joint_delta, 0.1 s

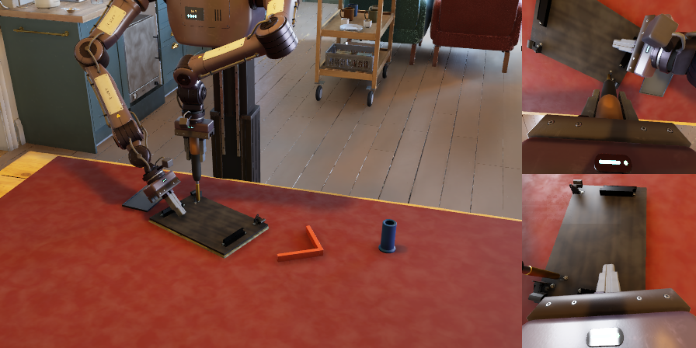R joints 49 23 -106 66 -15 7 -135, 441 15 31, 12 64 -76, 99 -17 1, 0. L joints 78 17 -114 104 -66 -19 -4, 343 33 175, 2 0 -100, 0 -100 0, 34. Torso joints 898. Base. Camera 1922 746 1007, -85 -27 -46, -30 95 -1

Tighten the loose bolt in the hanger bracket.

R497494499491499500500500 L500501500499501500498466 B500500500
